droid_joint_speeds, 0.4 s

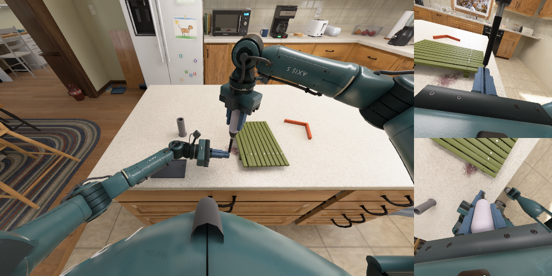R joints 94 28 -82 94 -87 99 113, 471 -92 256, 1 0 -100, -72 -70 -1, 33. L joints 40 19 -60 71 -49 49 -95, 472 -81 88, -3 -99 -12, -100 3 0, 2. Torso joints 377. Base. Head 0 45. Camera 111 0 547, 71 0 -71, 0 -100 0

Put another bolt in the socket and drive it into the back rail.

[-0.02, 0.00, 0.00, 0.00, -0.02, -0.01, -0.32, 1.00, 0.00, 0.00, 0.00, 0.00, 0.00, 0.00, 0.00, 1.00, 0.000, 0.000, 0.000, 0.000, 0.00, 0.00]
